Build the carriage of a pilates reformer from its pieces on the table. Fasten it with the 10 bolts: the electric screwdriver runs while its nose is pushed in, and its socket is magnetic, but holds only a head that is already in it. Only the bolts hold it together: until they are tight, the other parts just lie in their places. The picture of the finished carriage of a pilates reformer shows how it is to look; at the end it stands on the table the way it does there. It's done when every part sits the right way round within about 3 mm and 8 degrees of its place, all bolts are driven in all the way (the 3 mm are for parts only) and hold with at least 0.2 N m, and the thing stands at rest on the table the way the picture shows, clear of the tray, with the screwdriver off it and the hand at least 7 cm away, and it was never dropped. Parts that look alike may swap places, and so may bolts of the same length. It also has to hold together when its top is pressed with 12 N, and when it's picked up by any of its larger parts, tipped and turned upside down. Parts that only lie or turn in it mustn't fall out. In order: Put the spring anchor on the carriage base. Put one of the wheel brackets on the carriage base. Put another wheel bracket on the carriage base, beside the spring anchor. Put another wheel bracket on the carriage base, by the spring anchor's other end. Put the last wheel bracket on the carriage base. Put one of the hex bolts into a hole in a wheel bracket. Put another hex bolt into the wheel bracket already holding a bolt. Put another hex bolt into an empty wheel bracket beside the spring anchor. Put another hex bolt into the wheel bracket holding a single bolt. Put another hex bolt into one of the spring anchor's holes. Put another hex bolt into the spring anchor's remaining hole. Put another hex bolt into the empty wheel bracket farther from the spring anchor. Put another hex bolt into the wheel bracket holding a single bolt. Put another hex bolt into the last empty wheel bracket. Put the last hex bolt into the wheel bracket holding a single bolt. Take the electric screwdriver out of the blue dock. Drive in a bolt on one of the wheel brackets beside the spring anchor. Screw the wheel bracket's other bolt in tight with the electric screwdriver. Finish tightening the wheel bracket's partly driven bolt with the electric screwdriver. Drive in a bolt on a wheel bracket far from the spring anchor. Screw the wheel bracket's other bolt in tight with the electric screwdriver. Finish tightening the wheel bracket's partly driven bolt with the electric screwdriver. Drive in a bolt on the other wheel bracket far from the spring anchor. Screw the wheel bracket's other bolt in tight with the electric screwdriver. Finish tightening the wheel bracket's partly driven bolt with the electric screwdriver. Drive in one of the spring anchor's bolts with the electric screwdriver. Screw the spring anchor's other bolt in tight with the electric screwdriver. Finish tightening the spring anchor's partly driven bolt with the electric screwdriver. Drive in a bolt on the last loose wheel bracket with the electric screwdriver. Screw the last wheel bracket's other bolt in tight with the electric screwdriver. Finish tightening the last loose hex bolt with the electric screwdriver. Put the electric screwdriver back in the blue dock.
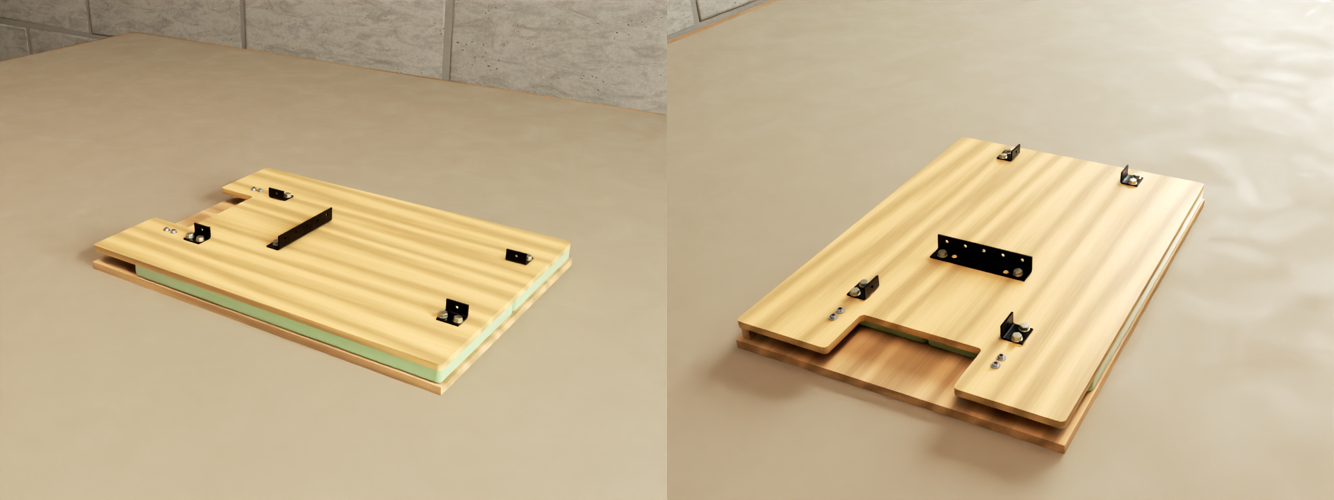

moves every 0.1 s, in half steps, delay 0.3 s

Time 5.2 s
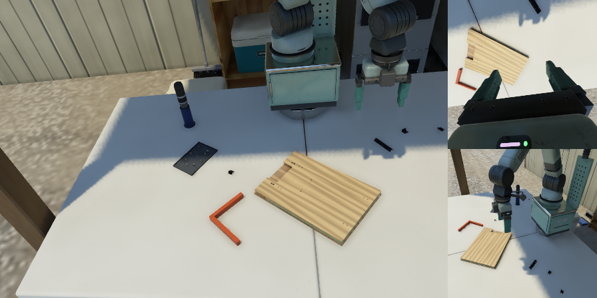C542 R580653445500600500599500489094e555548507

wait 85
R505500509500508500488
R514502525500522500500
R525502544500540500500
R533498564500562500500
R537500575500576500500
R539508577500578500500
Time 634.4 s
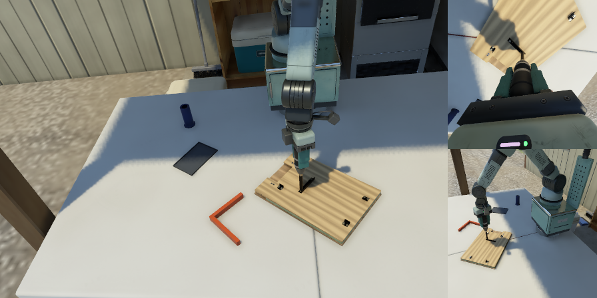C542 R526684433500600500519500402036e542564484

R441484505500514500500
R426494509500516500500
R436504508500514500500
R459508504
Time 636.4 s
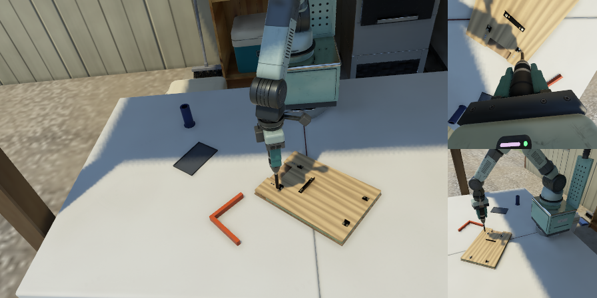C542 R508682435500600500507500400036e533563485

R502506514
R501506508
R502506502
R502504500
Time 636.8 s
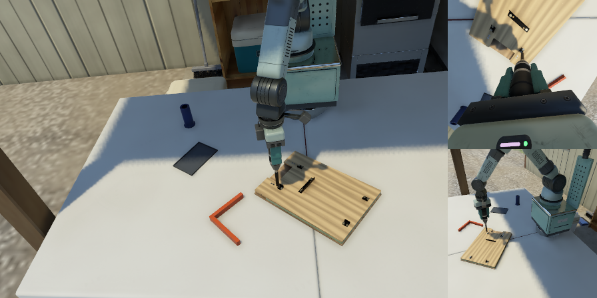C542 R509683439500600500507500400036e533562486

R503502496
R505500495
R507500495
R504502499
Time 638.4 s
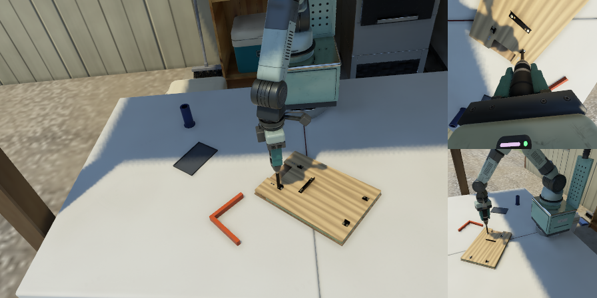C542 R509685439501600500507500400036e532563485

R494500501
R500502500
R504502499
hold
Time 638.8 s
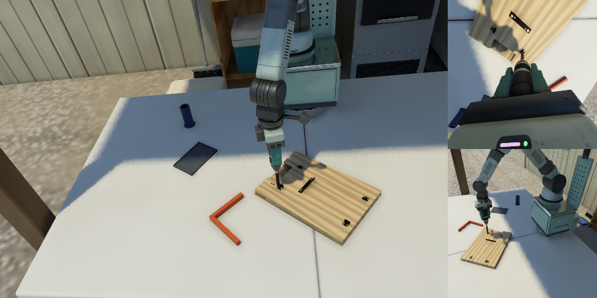C542 R509685439501600500507499400036e532563485

hold
hold
hold
hold
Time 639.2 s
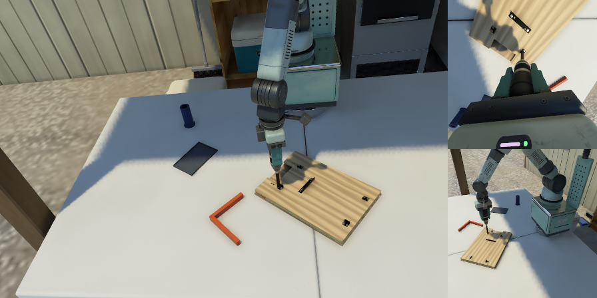C542 R509685439501600500507500400036e532563485

hold
hold
hold
hold
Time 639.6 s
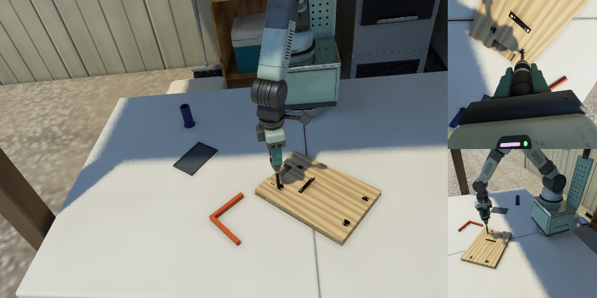C542 R509685439501600500507500400036e532563485

hold
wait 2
R498498500
hold
R502498500
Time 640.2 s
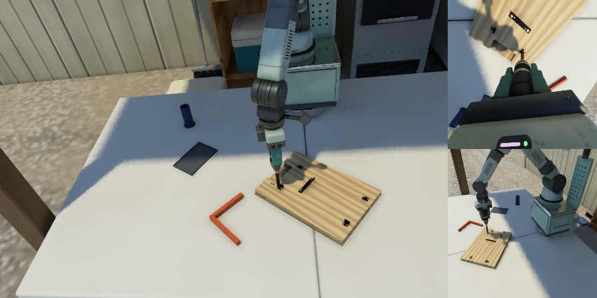C542 R509685439501600500507500400036e532563485

R508498501
R506500499
R501502496
R499500494
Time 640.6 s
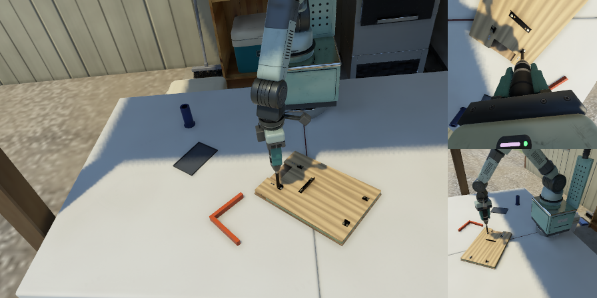C542 R510685439500600500507500400036e533563485

R497498495
R498500498
R502502502
R499502506
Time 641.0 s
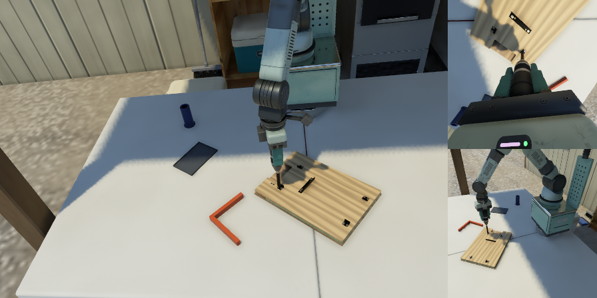C542 R510685439500600501507501400036e534563484

R497502508
hold
R500502500
R500500500
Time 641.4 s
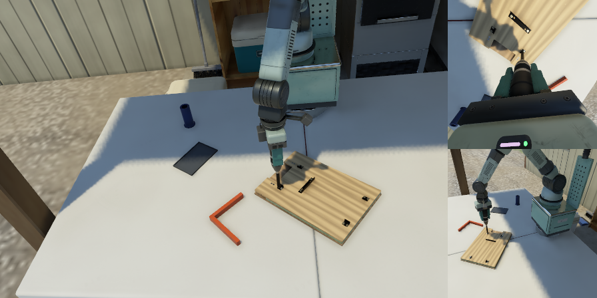C542 R510685439500600500507500400036e533563485

R498500502
R495500503
R493500503
R498500502
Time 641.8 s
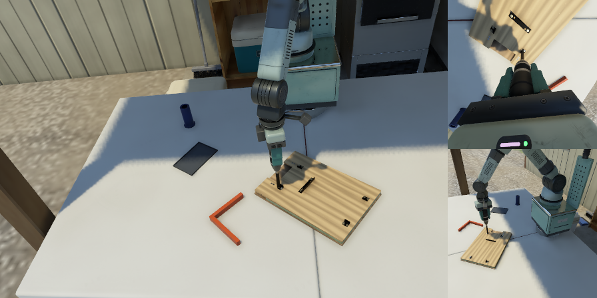C542 R509685439500600499507499400036e532563485

R502500498
R505500497
hold
hold
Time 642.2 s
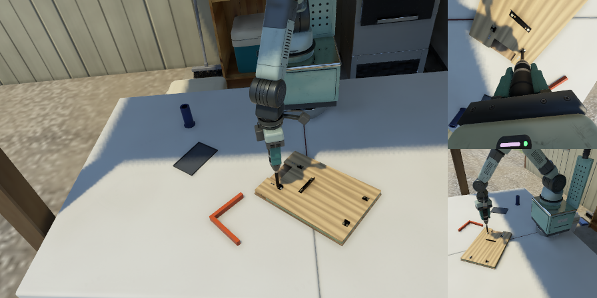C542 R509685439501600500507500400036e532563485

hold
hold
hold
hold
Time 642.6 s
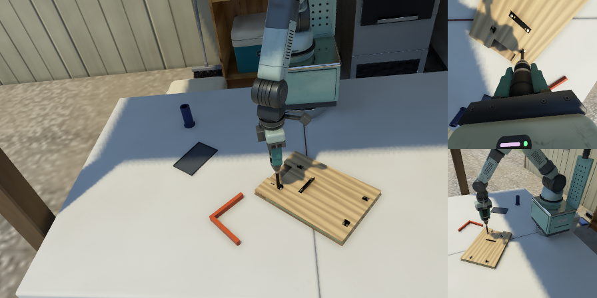C542 R509685439500600500507500400036e533563485

hold
hold
hold
hold
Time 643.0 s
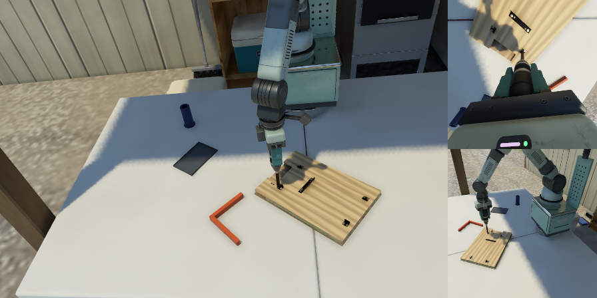C542 R509685439500600500507500400036e533563485

hold
R500500500
R498504500
R498508502
R498508502
R498508502
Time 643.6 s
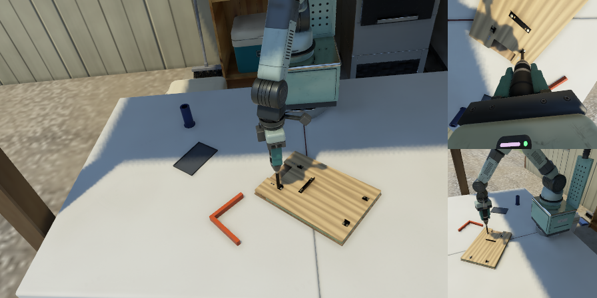C542 R509685439500600500507500400036e532563485

R500510502
R500510502
hold
hold
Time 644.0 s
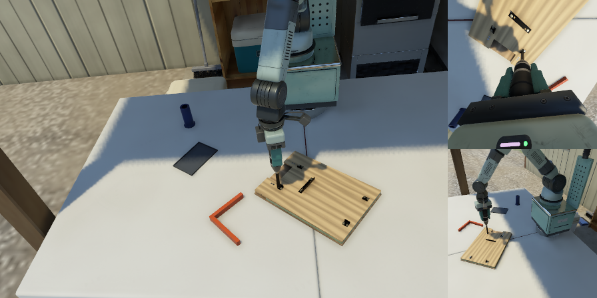C542 R509686439501600500507500400036e532564484

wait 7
R498506502
R498500502
R498498502
hold
hold
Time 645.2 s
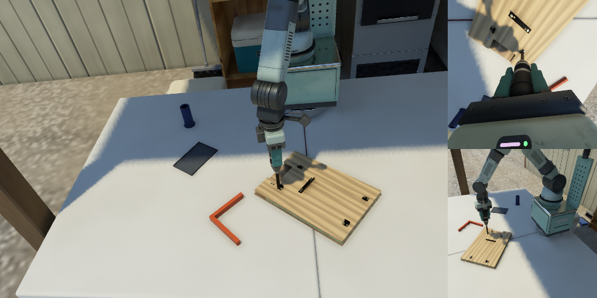C542 R509686439501600500507500400036e532564484

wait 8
R500502500
R500500500
hold
R496502501
hold
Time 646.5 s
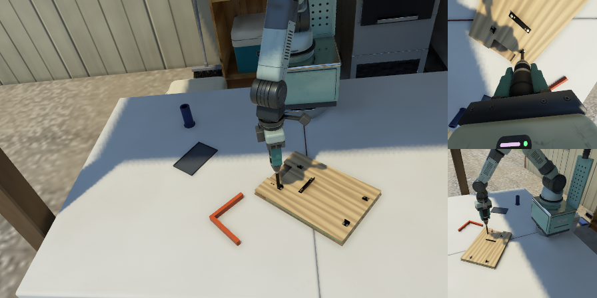C542 R509685439501600500507500400036e532563485

hold
R500502500
R502502500
hold
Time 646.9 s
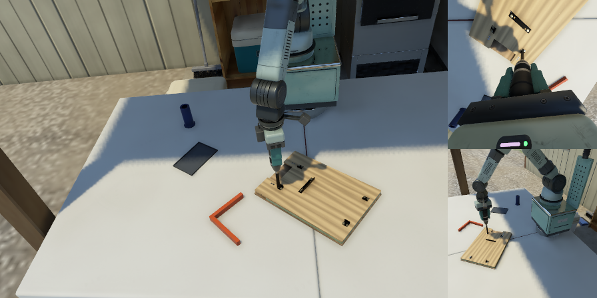C542 R509685439501600500507500400036e532563485

R500502502
hold
R498500502
R498500500
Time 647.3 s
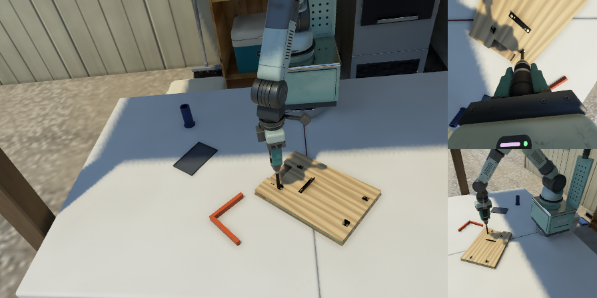C542 R509685439501600500507500400036e533563485

hold
hold
R500502502
hold
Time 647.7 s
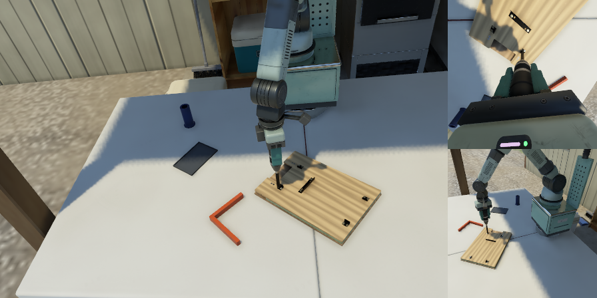C542 R509685439501600500507500400036e532563485

hold
R498504502
R498506502
R500508502
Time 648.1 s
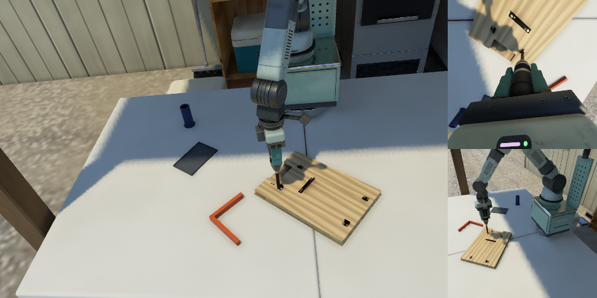C542 R509685439501600500507500400036e532563485

R500508502
R500510502
R500510502
R500510502
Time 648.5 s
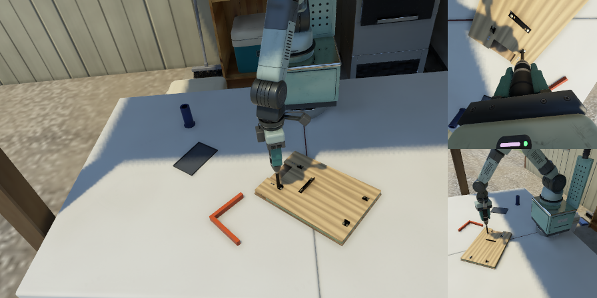C542 R509686439501600500507499400036e532563485

hold
R500508502
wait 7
R500506502
R498502502
R498500502
hold
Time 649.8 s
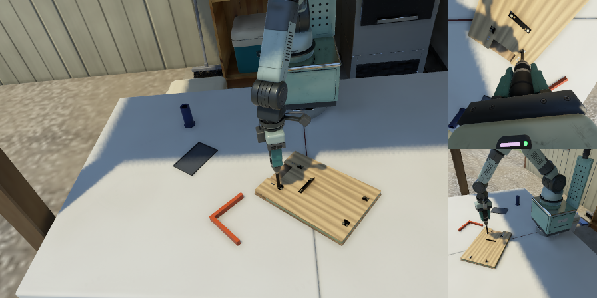C542 R509686439501600500507500400036e532564484

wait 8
R500502502
R498498502
R500496500
R502498500
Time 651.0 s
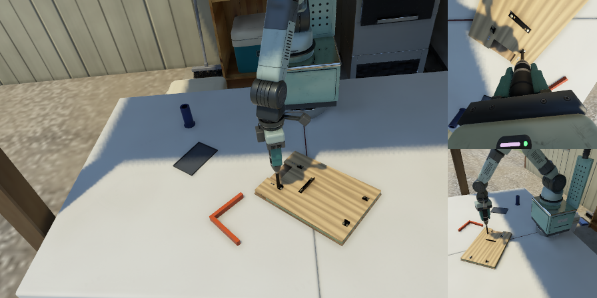C542 R509685439501600500507500400036e532563485

R506498501
R504500499
R499500494
R497500493
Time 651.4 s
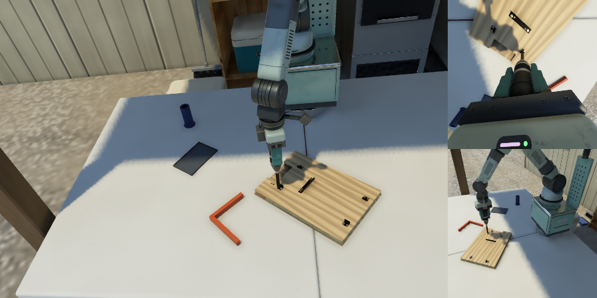C542 R509685439500600500507500400036e533563485

R497498493
R500500498
R502502502
R499504506
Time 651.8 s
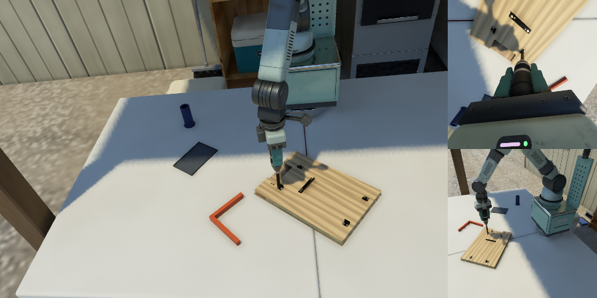C542 R510685439501600501507501400036e533564484

R497504508
hold
R498502502
hold
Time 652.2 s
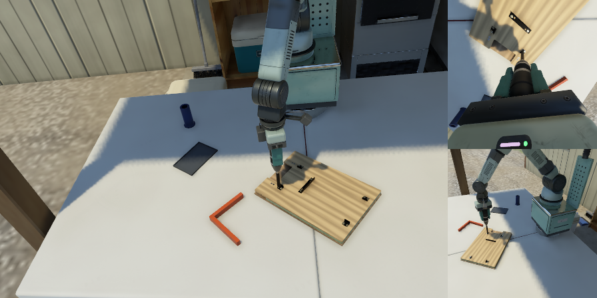C542 R509685439501600499507499400036e532563485

R497500504
R495500505
hold
R498502502
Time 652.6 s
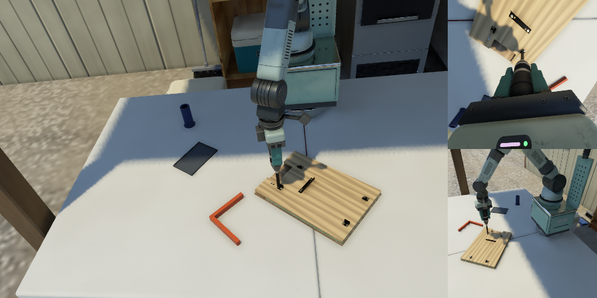C542 R509685439501600499507499400036e532563485

R502504498
hold
R500500500
R498500500
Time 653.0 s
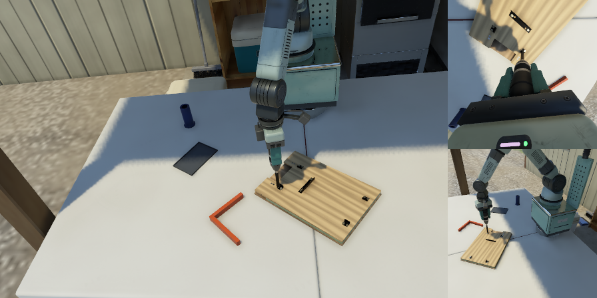C542 R509685439501600500507500400036e532563485

hold
hold
hold
hold
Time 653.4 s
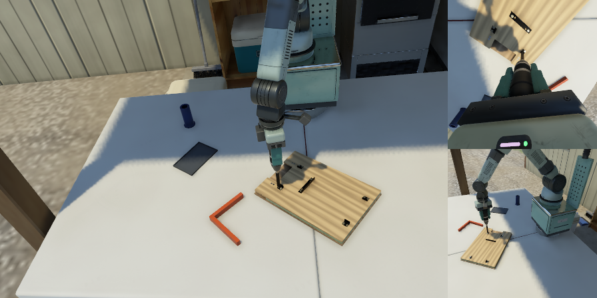C542 R509685439501600500507500400036e532563485

hold
hold
hold
hold
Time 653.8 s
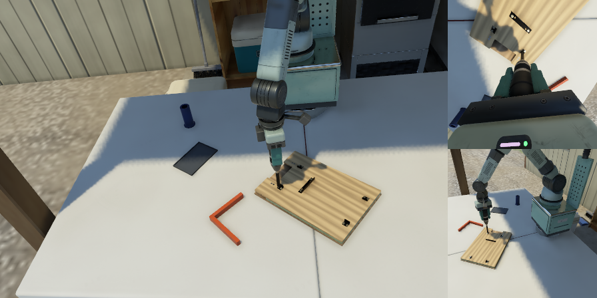C542 R509685439501600500507500400036e532563485

hold
hold
hold
R500498500
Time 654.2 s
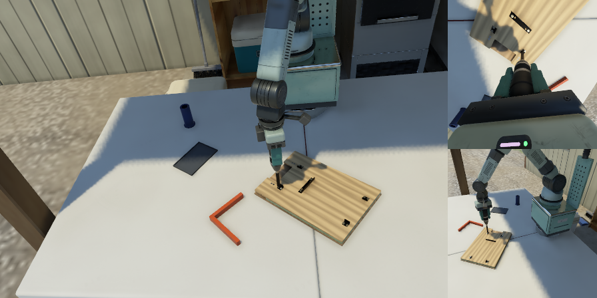C542 R509685439501600500507500400036e532563485

R502498498
R507498497
R506500501
R503500505
